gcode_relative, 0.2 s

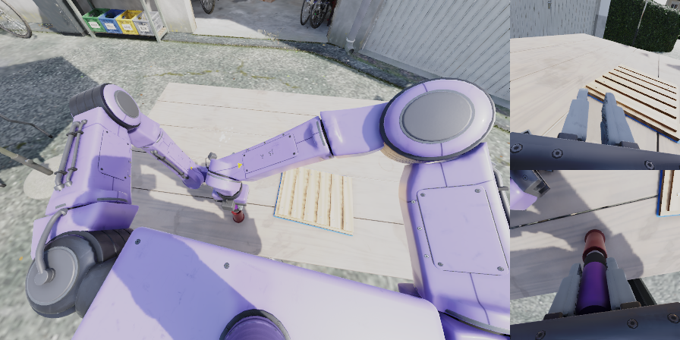R 284 123 919, 1 0 -100, 7 -100 0, 30. L 464 129 870, 49 -86 -12, -87 -49 0, 20. Base. Camera 116 15 1468, 49 11 -86, 22 -97 0

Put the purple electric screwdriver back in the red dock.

T1 G91 G1 X0.0 Y-0.2 Z-0.3 A0.0 B0.0 C0.0 S20.8
